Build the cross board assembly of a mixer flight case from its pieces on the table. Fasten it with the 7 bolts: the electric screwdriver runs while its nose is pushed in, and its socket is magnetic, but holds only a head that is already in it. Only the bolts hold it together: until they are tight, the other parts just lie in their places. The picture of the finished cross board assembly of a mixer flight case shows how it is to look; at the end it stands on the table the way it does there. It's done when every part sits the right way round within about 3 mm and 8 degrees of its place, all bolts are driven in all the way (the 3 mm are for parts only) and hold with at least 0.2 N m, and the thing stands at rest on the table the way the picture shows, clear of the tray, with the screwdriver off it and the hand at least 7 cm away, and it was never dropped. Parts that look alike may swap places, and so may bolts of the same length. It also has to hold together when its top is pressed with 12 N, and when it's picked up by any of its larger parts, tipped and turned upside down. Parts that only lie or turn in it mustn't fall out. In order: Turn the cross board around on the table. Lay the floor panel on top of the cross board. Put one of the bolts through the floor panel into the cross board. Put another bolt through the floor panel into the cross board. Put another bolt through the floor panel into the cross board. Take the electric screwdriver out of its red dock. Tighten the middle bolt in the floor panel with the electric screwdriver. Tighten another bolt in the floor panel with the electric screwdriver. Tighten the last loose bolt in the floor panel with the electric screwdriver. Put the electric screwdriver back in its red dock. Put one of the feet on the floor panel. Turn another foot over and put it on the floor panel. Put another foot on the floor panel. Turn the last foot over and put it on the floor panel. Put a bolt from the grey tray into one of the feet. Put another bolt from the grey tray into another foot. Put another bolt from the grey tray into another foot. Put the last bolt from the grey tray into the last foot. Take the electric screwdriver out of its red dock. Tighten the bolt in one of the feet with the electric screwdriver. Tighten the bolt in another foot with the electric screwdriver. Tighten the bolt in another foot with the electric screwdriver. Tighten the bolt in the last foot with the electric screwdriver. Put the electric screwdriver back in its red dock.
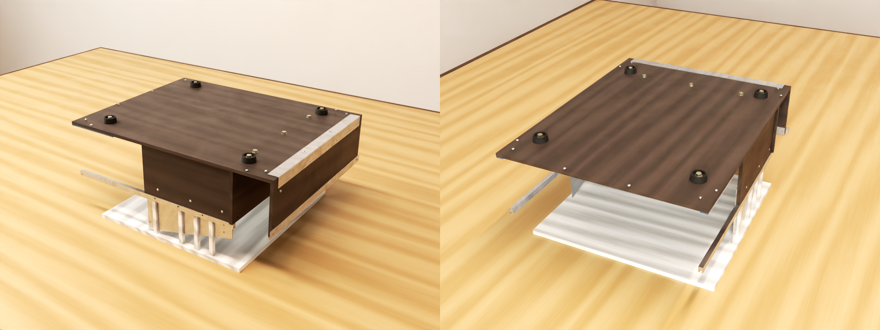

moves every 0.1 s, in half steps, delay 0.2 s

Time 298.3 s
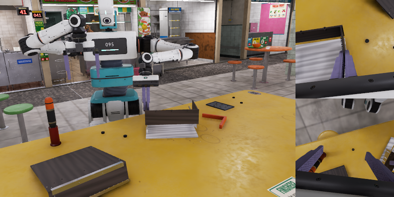C517 R420562538499600500599500512128e352521556 L496602524501586450400500498004e562541594

L519498476500466500500
L519498478500466500500e475496475
L520498480502464500500
L522498481500464500500
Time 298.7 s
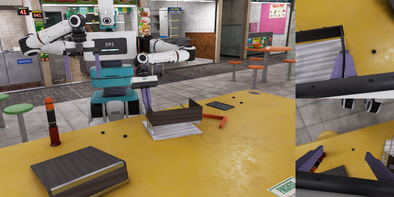C517 R420562538499600500599501512128e352521556 L499602518514586452404500472004e556542588

L524498483500466500500
L528498485502466500500
L533498488502464500500
L533500490500464500500
